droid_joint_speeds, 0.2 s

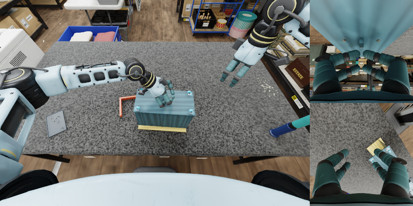R joints 89 64 -74 107 -86 104 88, 452 -291 1099, 0 0 -100, -71 71 0, 56, tips 18 -36 131, 19 36 131, -19 36 131, -19 -36 131. L joints 78 30 -94 99 -80 45 56, 437 -75 972, -5 -67 -74, 100 -7 0, 4, tips 19 10 110, 19 -10 109, -19 -10 109, -19 10 109. Torso joints 751. Base. Head 0 58. Camera 123 -1 1437, 53 0 -85, 0 -100 0

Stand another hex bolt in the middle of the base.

[0.00, 0.00, 0.00, 0.00, 0.00, 0.00, 0.00, 0.50, 0.000, 0.000, 0.000, 0.000, 0.000, 0.000, 0.000, 0.000, 0.000, 0.000, 0.000, 0.000, 0.21, -0.02, 0.00, 0.04, 0.04, 0.18, 0.16, 0.96, 0.000, 0.000, 0.000, 0.000, 0.000, 0.000, 0.000, 0.000, 0.000, 0.000, 0.000, 0.000, 0.000, 0.000, 0.000, 0.00, 0.00, 0.00]
